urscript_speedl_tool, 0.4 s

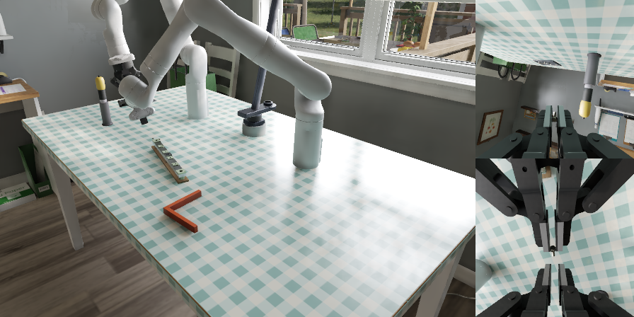R -418 388 1377, 13 98 12, -93 16 -34, 8. L -394 405 1328, -29 36 89, -91 19 -37, 6. Camera 1339, 0 44 90, 100 1 0

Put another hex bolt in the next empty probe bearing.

speedl(in_tool([-0.173, -0.007, 0.006, -0.05, 0.02, -0.09]), a=5) # right
rq_move(228) # right
speedl(in_tool([0.018, -0.008, -0.067, -0.06, 0.34, 0.58]), a=5) # left
rq_move(255) # left
